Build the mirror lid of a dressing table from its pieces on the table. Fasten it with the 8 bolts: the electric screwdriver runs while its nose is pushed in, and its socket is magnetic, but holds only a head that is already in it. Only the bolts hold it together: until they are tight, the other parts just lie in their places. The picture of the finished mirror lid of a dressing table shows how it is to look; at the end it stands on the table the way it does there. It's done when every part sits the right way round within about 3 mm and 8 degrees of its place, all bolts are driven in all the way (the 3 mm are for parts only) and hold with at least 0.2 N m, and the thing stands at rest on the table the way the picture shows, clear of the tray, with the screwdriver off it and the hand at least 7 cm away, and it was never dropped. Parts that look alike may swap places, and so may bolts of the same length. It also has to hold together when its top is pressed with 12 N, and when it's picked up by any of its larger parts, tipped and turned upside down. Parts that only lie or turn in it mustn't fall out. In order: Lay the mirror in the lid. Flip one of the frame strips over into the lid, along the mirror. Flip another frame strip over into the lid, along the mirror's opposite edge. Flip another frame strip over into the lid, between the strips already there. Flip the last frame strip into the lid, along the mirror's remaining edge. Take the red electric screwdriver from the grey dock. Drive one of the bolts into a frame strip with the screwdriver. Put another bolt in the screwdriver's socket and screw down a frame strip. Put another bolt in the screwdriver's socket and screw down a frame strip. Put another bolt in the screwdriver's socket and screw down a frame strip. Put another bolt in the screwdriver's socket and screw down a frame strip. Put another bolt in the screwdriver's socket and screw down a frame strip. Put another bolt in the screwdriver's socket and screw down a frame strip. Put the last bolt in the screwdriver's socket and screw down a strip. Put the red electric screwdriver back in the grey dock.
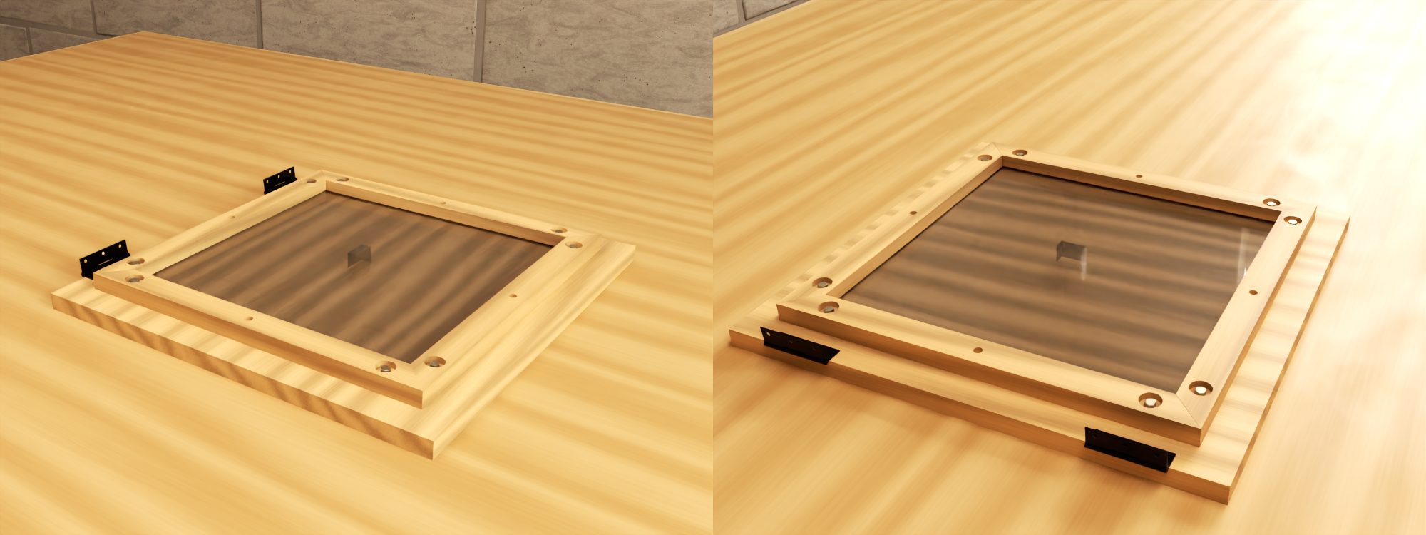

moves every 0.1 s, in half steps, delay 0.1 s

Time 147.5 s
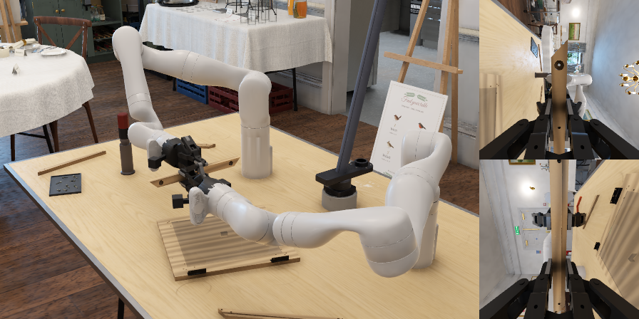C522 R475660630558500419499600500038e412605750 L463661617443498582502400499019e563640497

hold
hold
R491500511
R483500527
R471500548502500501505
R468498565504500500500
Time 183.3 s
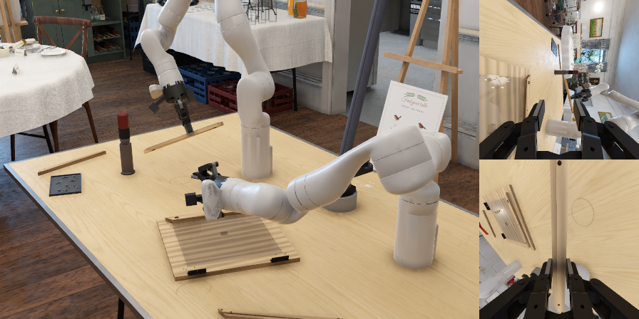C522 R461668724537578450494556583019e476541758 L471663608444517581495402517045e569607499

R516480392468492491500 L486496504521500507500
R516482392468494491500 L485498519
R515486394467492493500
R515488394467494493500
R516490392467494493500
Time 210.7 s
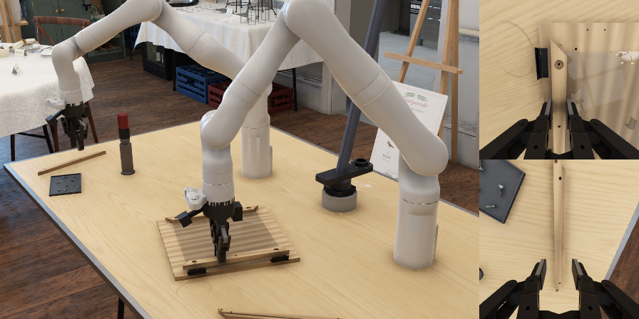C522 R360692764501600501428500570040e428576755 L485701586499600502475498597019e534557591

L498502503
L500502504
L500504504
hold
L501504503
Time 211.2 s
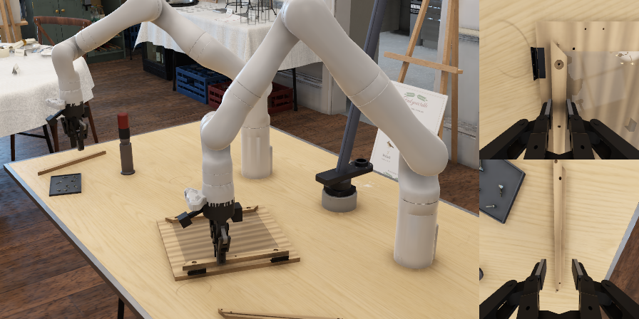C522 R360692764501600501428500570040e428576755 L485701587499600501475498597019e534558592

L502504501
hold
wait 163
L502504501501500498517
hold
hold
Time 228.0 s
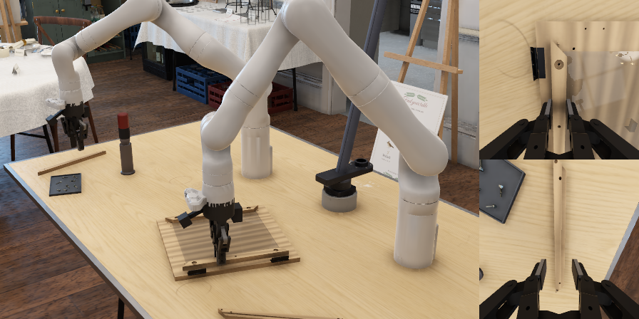C522 R360692764501600501428500570040e428576755 L485701587498600501475498597020e534558592

hold
R500502500502500501494
R498514499 L498488499
R497530498 L498474499
R498540499 L498456499
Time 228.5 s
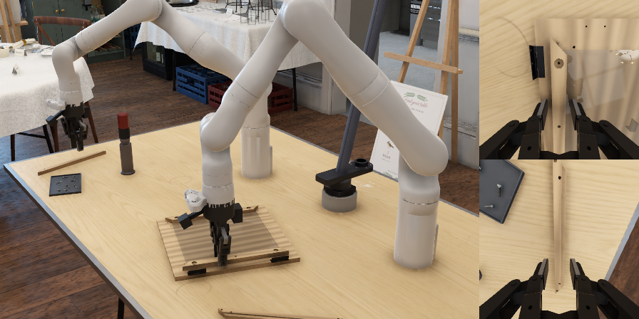C522 R360693763501600502428499570034e428576754 L486701587499600502475498597037e534558591

R497538501 L498450499
R497532501 L497454501
R501528503 L500468500
R501516503 L503484499
hold
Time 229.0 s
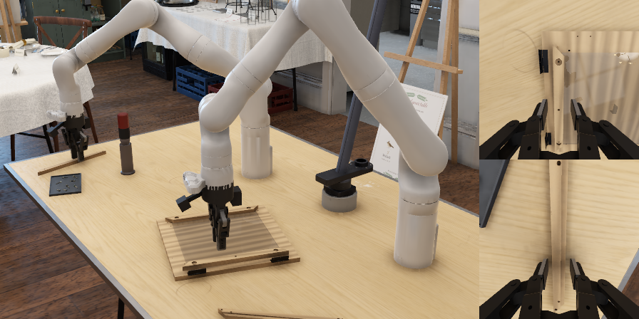C522 R360703764501600502428500570034e425581755 L485690587499600502475498597037e541552592

hold
R501500498500500500466
hold
hold
hold
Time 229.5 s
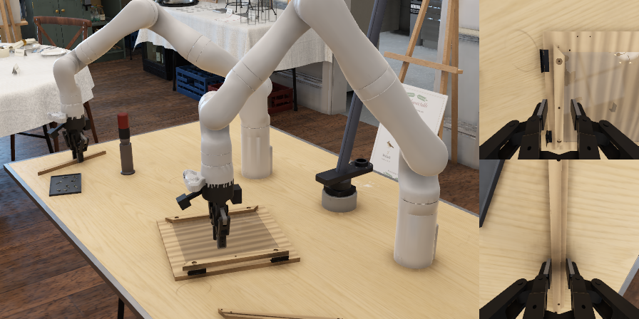C522 R360704764501600502428499570019e425581755 L485689587499600502475498597037e541552592

hold
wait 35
R498494499 L499496502500500500509
R498478499 L499480502
R498458495498500499500 L498466503506498506500
R500434484497500498500 L492464510522494514500
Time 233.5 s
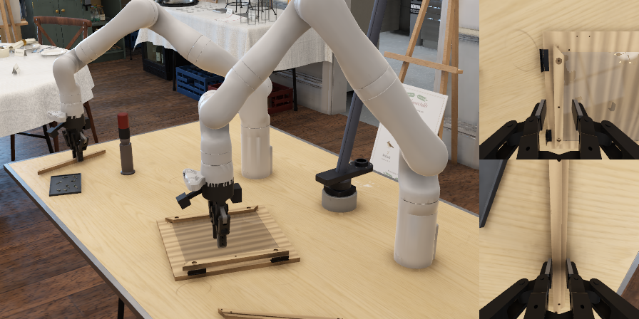C522 R360702764501600502428499570019e425580755 L485688587499600502475498597047e542551592

R505430466494500494500 L489472512534492521500
R511446440490502492500 L487474516541490525500
R520472419485502489500 L487476516542490523500
R519482412483502489500 L488478514542490523500
R513482418483502489500 L488478514540492522500
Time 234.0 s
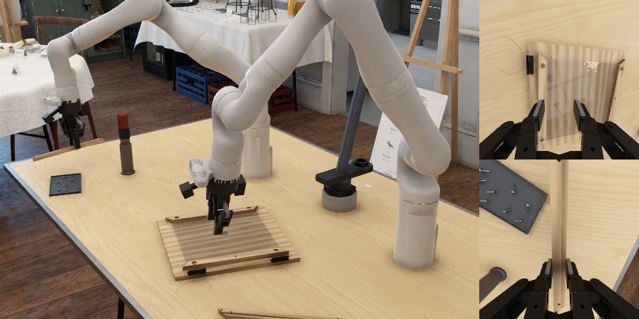C522 R363687749507600493429510570019e428575751 L482679591478592532472463588046e554547569

R510484416483502489500 L488478514541492521500
R514488414484502487500 L487476516543492522500
R515486412484502487500 L488478514543492522500e525548377
R515484408483502489500 L487476516547492522500
R517482404482502488500 L485474515549492523500
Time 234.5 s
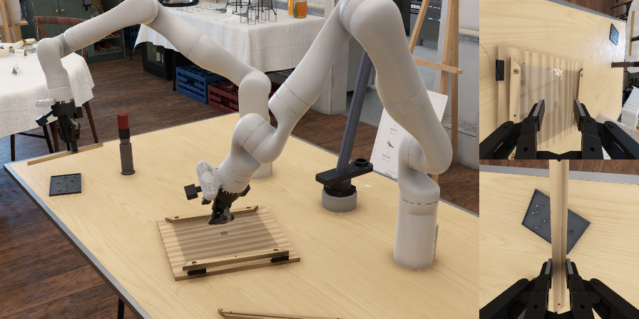C522 R366683728516597480433526569019e426577747 L479674596461573557476432570046e560553547

R518482398482502488500 L483474514551492524500
R517482395481504485500 L484472516554494523500
R517482391481504485500 L487470516554496523500e517642379
R516480392480502487500 L487468516554496523500
R522482395480502487500 L485470519550496521500
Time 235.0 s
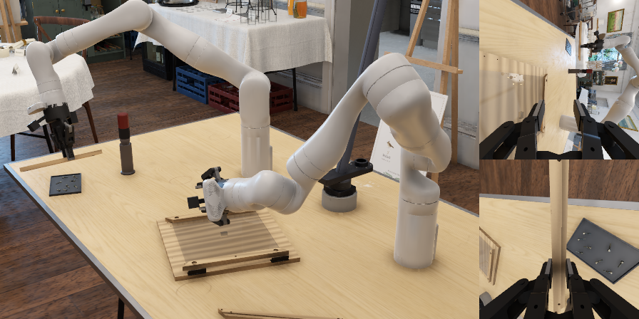C522 R371677698528588462439547565019e422582739 L474665601446527580491404527046e566589508

R532484401479502484500 L482476520547498519500
R539480405479502484500 L482484524532498513500
R548478405479502484500 L480496523515498506500
R558480413477504483500 L488498518
R565482420477504483500 L496500507
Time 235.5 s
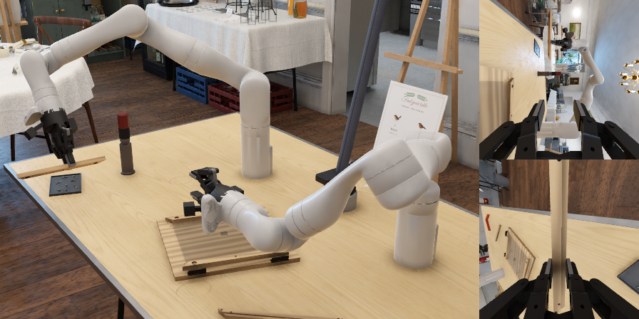C522 R379673673538577448448564556019e420584736 L470661606443499582502400500046e563611500

R571482430477504483500
R577484435479502484500
R585486446479502484500
R593486456479502484500
R599486466481502485500
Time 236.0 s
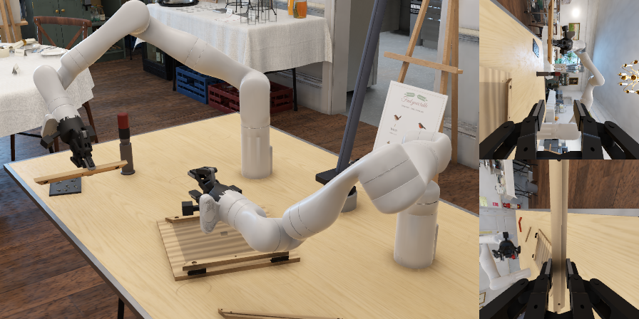C522 R402668653549556433462583541019e422581740 L469661607443498582502400499046e563612500

R602484470481502485500e511492538
R602486472482502483500
R601490474484502484500
R601492474483502486500
R602492472481502485500
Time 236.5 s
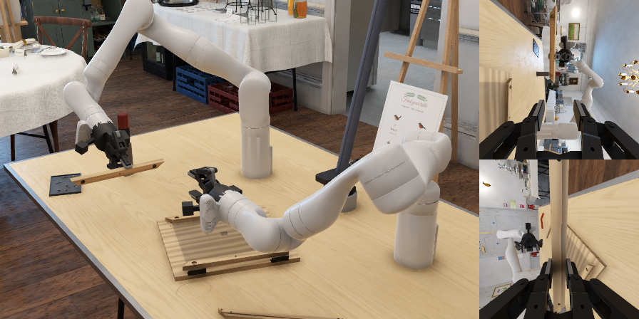C522 R427665645554538425474592529019e424580746 L469661607443498582502400499046e563612500

R601492471482500483500
R599490470482500483500
R602492470483502486500
R602494472483502486500
R600494473483500486500
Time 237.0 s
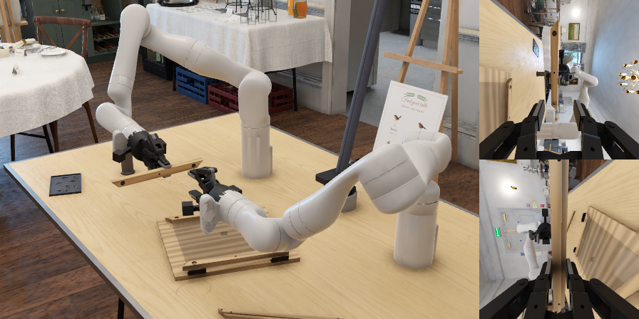C522 R454663636557517420488599513019e419590752 L469661607443498582502400499046e563612500

R590492474484500487500
R571492480490500490500
R545494489492500493500
R524498495
R507500499498500499500
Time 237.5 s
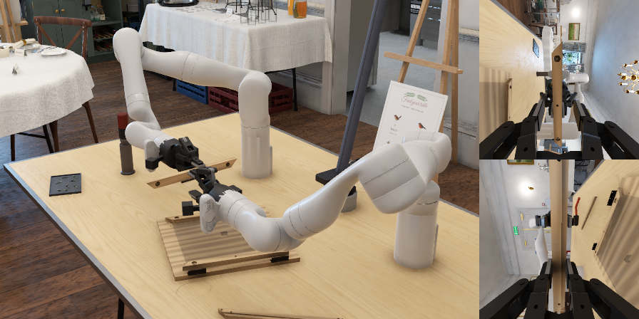C522 R474661630558501419499600501019e412608752 L469661607443498582502400499046e563612500

hold
R499500502
R500500500
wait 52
L499500502500500500491
L491502511
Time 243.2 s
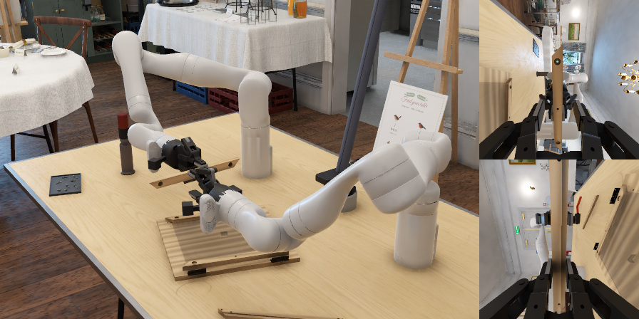C522 R475661630558500419499600500019e412610752 L469661607443498582502400499046e563612500

L482502524502500501500
L478502531
L479504530502500501500
L482500529
L485500523
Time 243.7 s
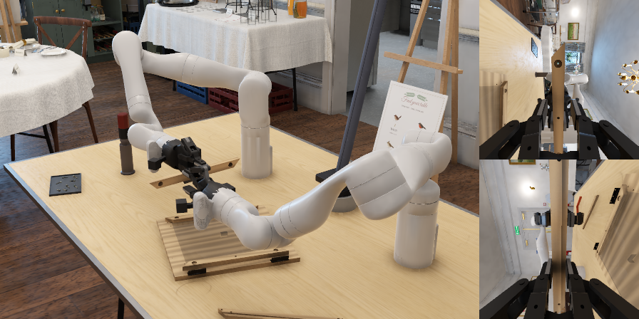C522 R475661630558500419499600500019e412610752 L465661613443497582503400498037e557616501

L490500513
hold
hold
L500500500500500500463
hold
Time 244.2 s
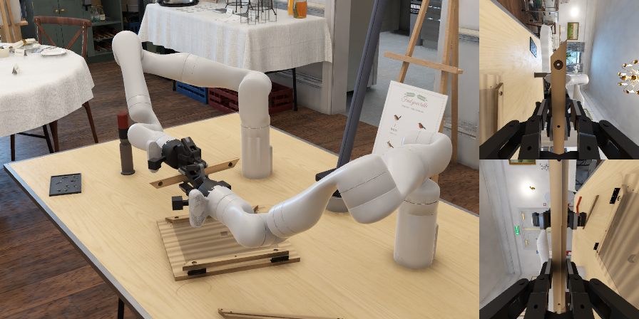C522 R475661630558500419499600500019e412610752 L463661616443497582503400498037e554618503

hold
hold
L500498500
hold
hold
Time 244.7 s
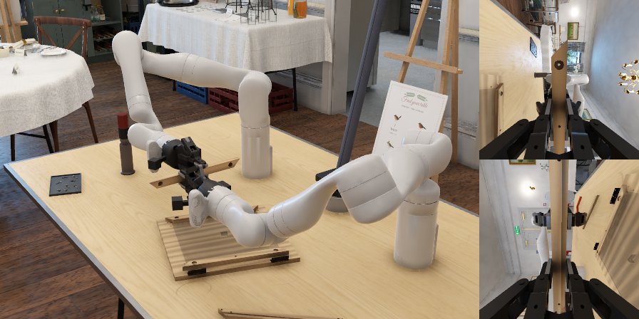C522 R475660630558500419499600500019e412610752 L463661616443497582503400498019e554618503

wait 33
R500500500500500500519
hold
hold
hold
hold
hold
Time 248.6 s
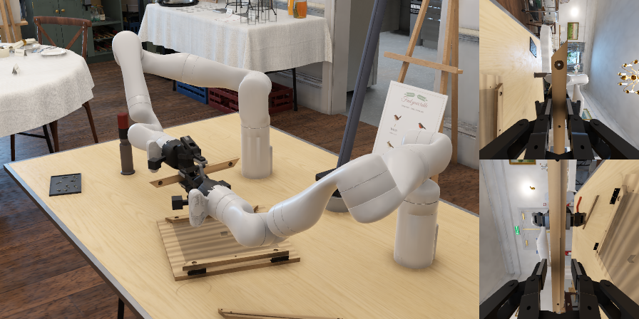C522 R475661630558500419499600500038e412610753 L463661616443497582503400498019e554618503

hold
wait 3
L503500495
L512502482
L516506472497498494500
L507514474492498477500
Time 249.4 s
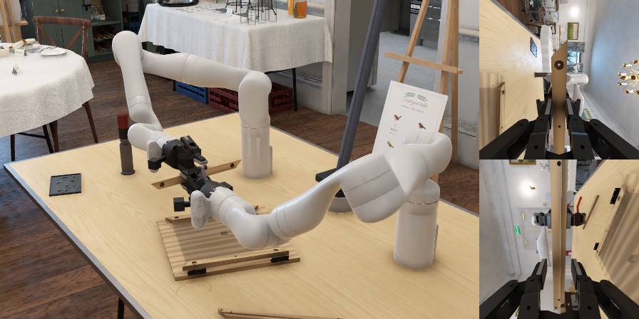C522 R475660630558500419499600500038e412610752 L464662614443497582502400498019e556617502

L500520484489500462500e486380545
L494522490487498458500e471358573
L490522492486496460500e467366587
L490520494485494462500e470382591
L490516494487492465500e474400593
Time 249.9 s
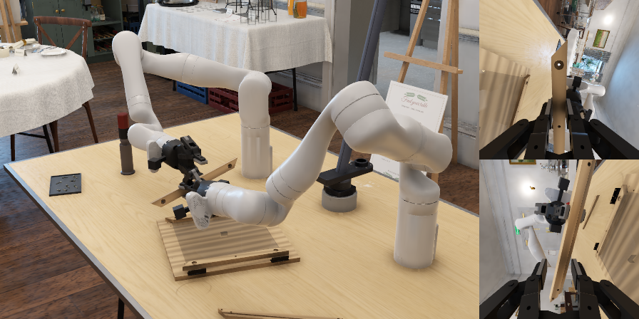C522 R475660630558500419499600500038e412610752 L464668610445525580469405508019e553589515

L490516494486492467500e475412594
R498500503 L491516495487492470500e478424593
R494500510 L494516494487490470500e481434592
R489500515 L494516494487490470500e482444591
R489500517 L492516493486490472500e483452589
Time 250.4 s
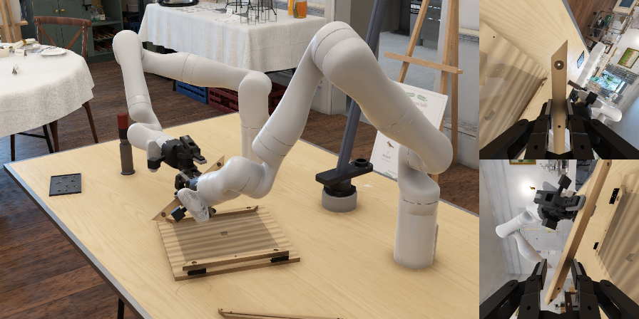C522 R474660632558500419499600500038e412609754 L462673608450551570439422514019e545565543

R487500520 L494516494488490473500e483460589
R482500524 L496514495487488474500e484466587
R480500528 L494514494487488474500e486472586
R485498523 L493514496487488474500e485478585
R490498517 L493516496487486474500e483484584
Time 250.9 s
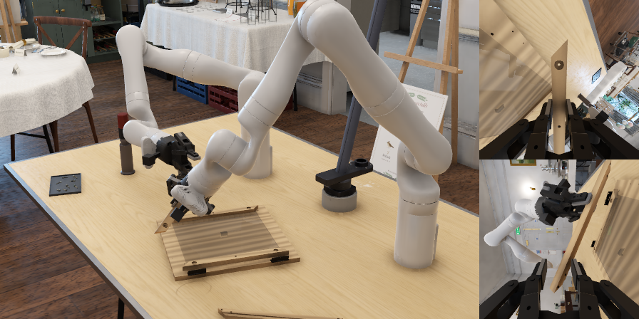C522 R470660638558500418499600500038e414606758 L461677606457568560422439514019e542558562

R492498514 L493516496486486476500e485490585
R491500511 L492516498484486475500
L492516493484484475500e482500586
L492518493481482476500e480506594
L492520493481482476500e481512592
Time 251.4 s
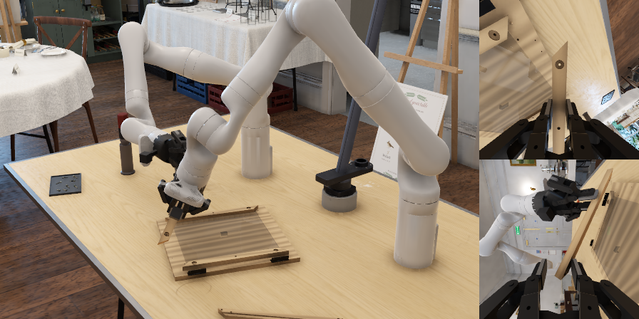C522 R468660641558500418499600500038e416604761 L459681604468583545409460509020e537556583

L493520496481480476500e478520593
L494520494480480475500e477526595
L494522494479480477500e476534597
L494522494479478477500e473546597
L494524494477476476500e471558598
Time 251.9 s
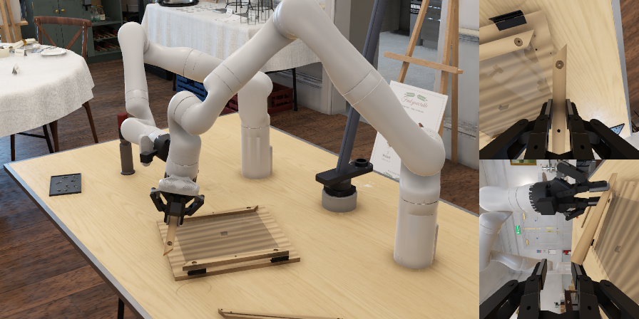C522 R469660640558500419499600500038e416604760 L458685602480595525402481496019e531561607

L492524493474476476500e469568593
L492532493474476476500
L495536493475478479500
L498540495484486487500
L499538497494494494500
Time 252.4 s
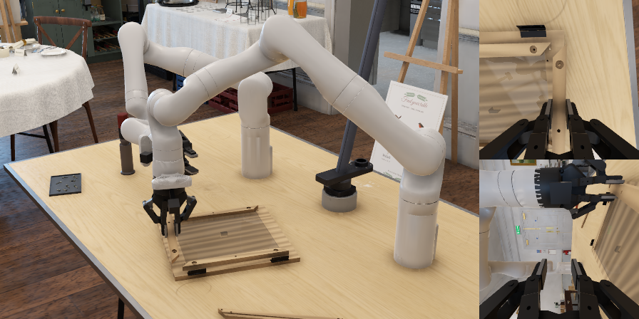C522 R469660640558500419499600500038e416604760 L457693600498600500403498476019e523580630

L499524497498498499500
L500508500
hold
hold
hold
hold
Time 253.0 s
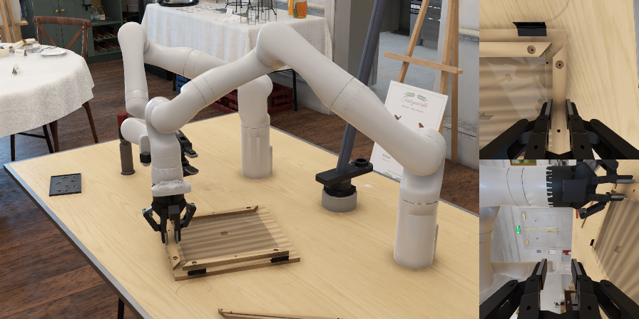C522 R469660640558500419499600500038e416604760 L457696600498600499403498475019e521582630

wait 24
L500500500496500500500
L499500502492500498500
L498500503486500497500
L499500502481498494500
L500500504479498493500
L499498502478500495500
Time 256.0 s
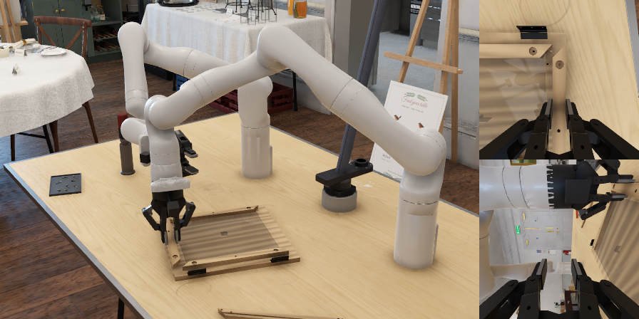C522 R469660640558500419499600500038e416604760 L456696600501599489403498475019e522585636

L500500500484500496500
L499500502490500497500
L500500500494500499500
L499500502
hold
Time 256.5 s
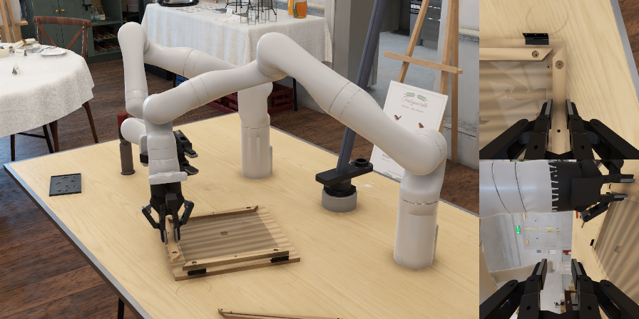C522 R469660640558500419499600500038e416604760 L456695601504597476403498475019e522591642

hold
hold
L500498500
hold
hold
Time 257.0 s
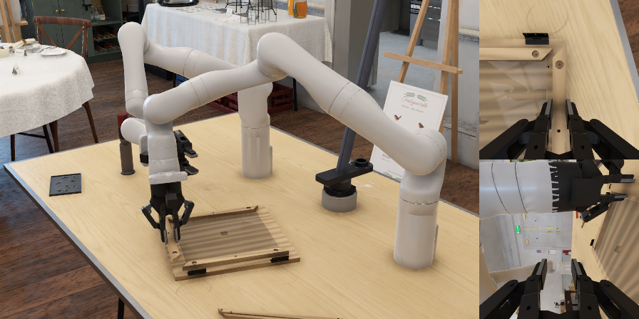C522 R469660640558500419499600500038e416604760 L456695601504597476403498475019e522591642

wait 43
L502502501
L512510502
L520516504
L519518504500498500500
L512516502
L509514500
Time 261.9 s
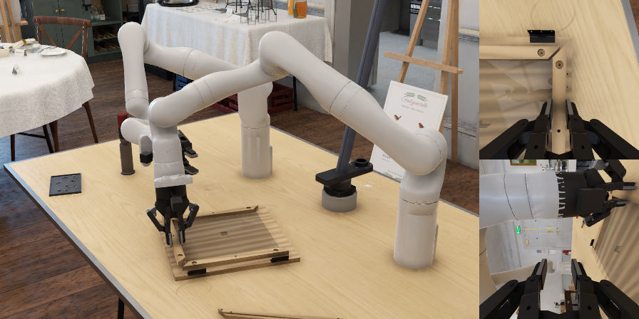C522 R469660640558500419499600500038e416604760 L459698601504597476403498475019e523591644

L505510503
L503504504
L503504502
L503502502
L504502500
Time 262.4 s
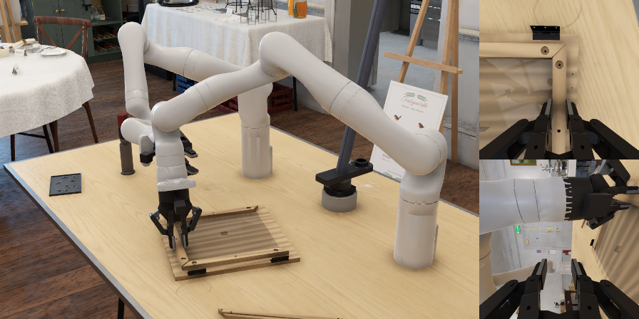C522 R469660640558500419499600500038e416604760 L461701602505597476403498474019e524591645

hold
L500502500
L500504500
L498506499500500500500
hold
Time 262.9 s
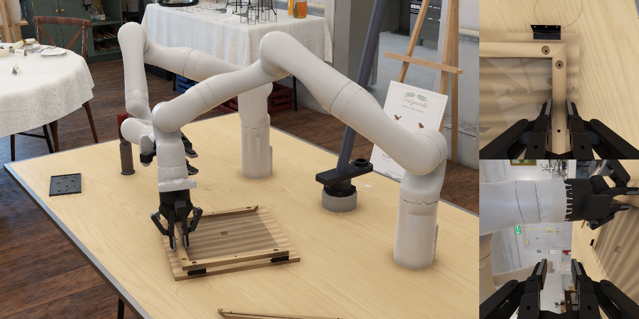C522 R469660640558500419499600500038e416604760 L461701602504597477403498474019e524591645

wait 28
L500502500
L498500499
hold
L501498498
L503500499
hold
L504502500
L502502501
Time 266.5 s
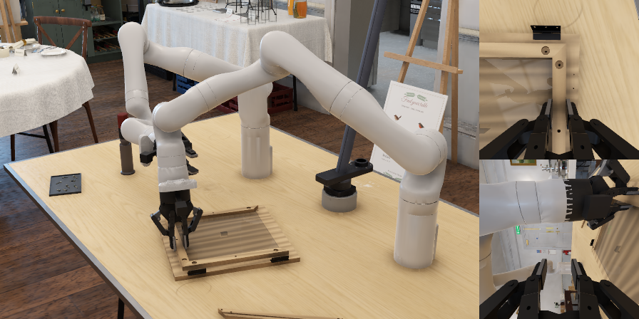C522 R469660640558500419499600500038e416604760 L461701602504597477403498474019e524591645

L500504500
hold
L498506499
hold
hold
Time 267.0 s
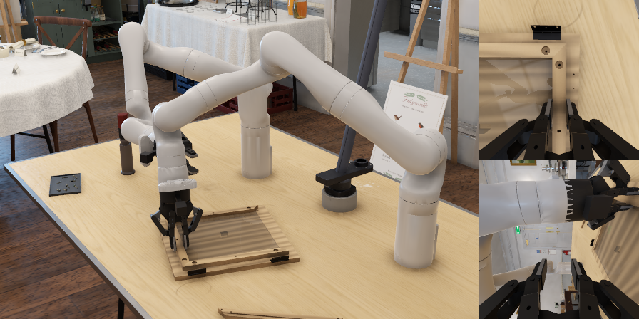C522 R469660640558500419499600500038e416604760 L461701602504597476403498475019e524591645

hold
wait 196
L498506499500500500517
Le498508503
hold
hold
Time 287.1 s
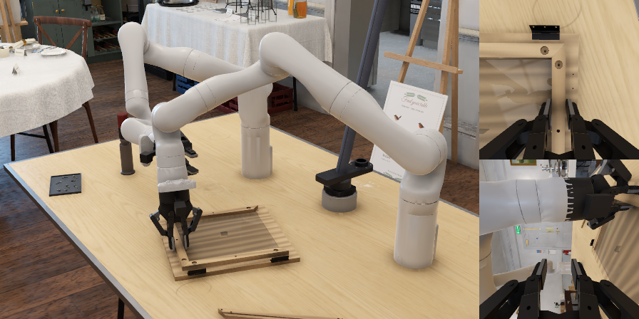C522 R469660640558500419499600500038e416604760 L461701602504597476403498475033e524592645

L502502501
L502488501
L502470501500498500504
L504448493501496503500
L515438481501492503500
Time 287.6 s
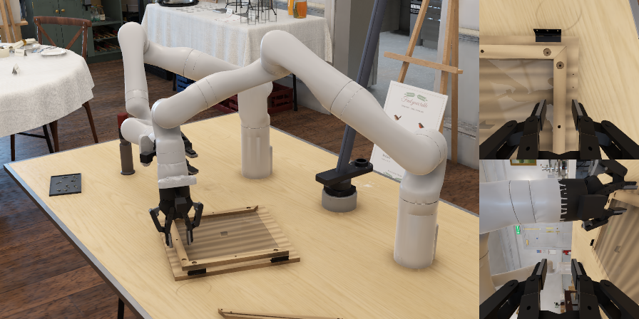C522 R469660640558500419499600500038e416604760 L461697602504597476403498474040e524590645

L536454460504482505500
L556482440505472507500e521456487
L569502422505466507500
L570506427505466507500
L570504424505464507500
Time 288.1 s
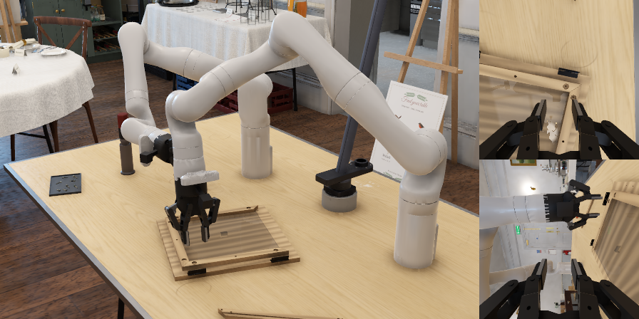C522 R469660640558500419499600500038e416604760 L475690588504598481412494453040e530579641

L570504427505464507500
R500500500 L568502423505466507500
L569504426506466506500e498476458
L571504423506464506500
L571504425506464506500
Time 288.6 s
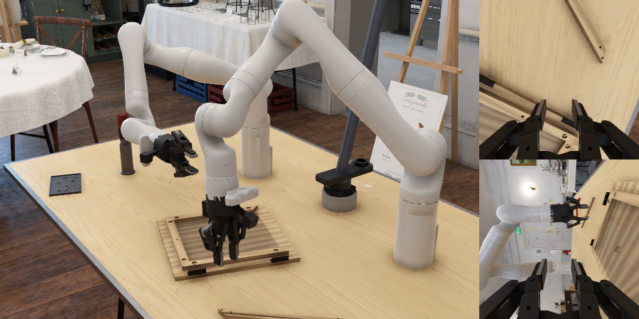C522 R469660640558500419499600500038e416604760 L494692568502599487433492426040e531570630

L572504424504466505500
L569504426504466505500
L570504424505464503500
L568502423507464504500e487494424
L567502425507466504500
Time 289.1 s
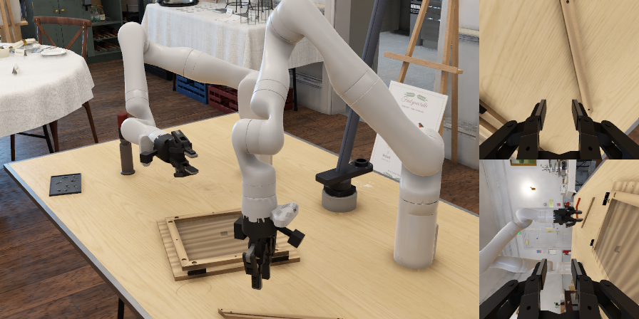C522 R469660640558500419499600500038e416604760 L514693545501600494464495407040e529564609

L564504430506470501500
L548504447504476500500
L531504465503484499500
L514502483502492501500
hold
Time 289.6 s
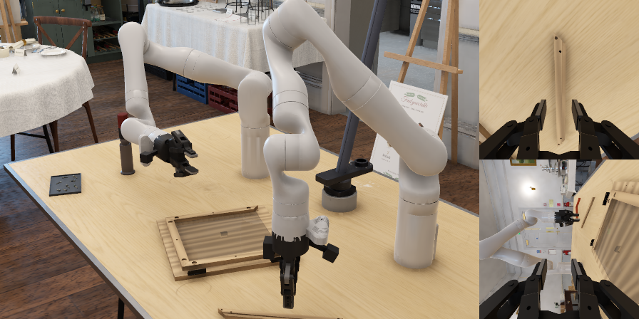C522 R469660640558500419499600500038e416604760 L525694533500600498483498402040e527564596

L500500500
L500500500
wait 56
L500502500500500500494
L500514500
L502530501
